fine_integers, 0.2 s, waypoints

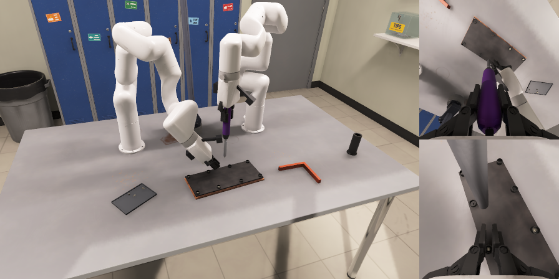R 384 -15 66, 17 62 -77, 96 -27 0, 10. L 390 30 296, 1 0 -100, 64 -77 0, 30. Camera 1318 -363 816, -80 28 -54, 32 95 2
38419,-1539,6562,-20859,-15841,-7539,1000,39029,2962,29635,29547,10670,99,2963

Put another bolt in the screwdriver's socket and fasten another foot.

38541,-1240,4851,-20987,-16076,-7255,1000,38014,4637,28161,29550,10678,97,0
